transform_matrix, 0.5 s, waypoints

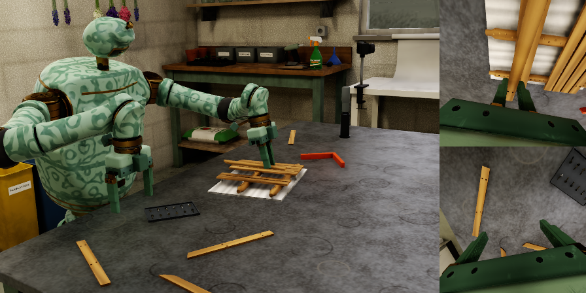R 532 -340 891, 0 0 -100, 0 100 0, 110. L 654 154 853, 22 0 -98, -1 100 -1, 21. Base. Camera 1296 -1162 1314, -51 82 -26, 85 52 -4
right matrix: -1.000 -0.005 -0.002 0.532 -0.005 1.000 0.001 -0.340 0.002 0.001 -1.000 0.891; gripper: 0.110
left matrix: -0.975 -0.012 0.222 0.654 -0.013 1.000 -0.002 0.154 -0.222 -0.005 -0.975 0.853; gripper: 0.021
base: 0.000 0.000 0.000

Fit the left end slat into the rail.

right matrix: -1.000 -0.005 -0.001 0.532 -0.005 1.000 0.001 -0.339 0.001 0.001 -1.000 0.891
left matrix: -0.975 -0.012 0.222 0.654 -0.013 1.000 -0.003 0.155 -0.222 -0.006 -0.975 0.853; gripper: 0.017
base: 0.020 -0.096 0.092
